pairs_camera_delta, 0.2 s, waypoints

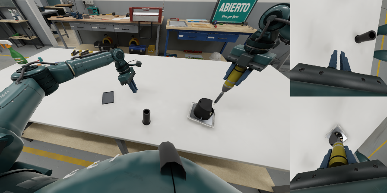R 365 -71 433, -1 70 71, 56 59 -58, 37. L -60 -39 607, 37 75 55, -23 64 -73, 11. Base. Camera 527, 0 -70 -71

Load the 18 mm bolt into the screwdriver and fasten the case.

R: position x=+2 y=+12 z=+13 rotation rx=-0.2 ry=+0.3 rz=-0.5 grip=-37 | L: position x=+0 y=+0 z=+0 rotation rx=+0.1 ry=+0.1 rz=-0.1 | base forward=+0 left=+0 turn_left=+0.0
